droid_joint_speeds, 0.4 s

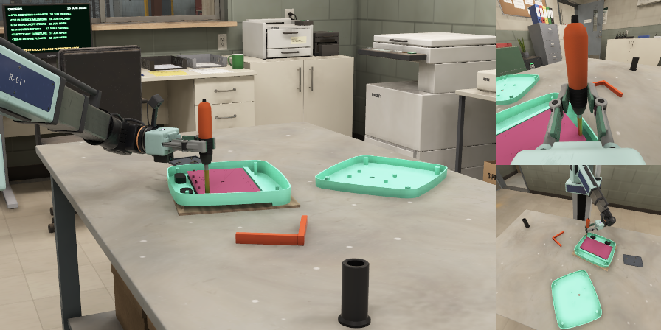R joints -45 66 85 85 -89 -95 -65, 602 220 147, 63 -78 1, -78 -63 -1, 30. Torso joints 675. Base. Camera 56 -1239 473, 40 89 -23, 91 -41 -1

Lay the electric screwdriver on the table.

[0.00, 0.06, -0.011, -0.011, 0.00, -0.01, -0.06, 1.00, 0.000, 0.000, 0.000, 0.000]
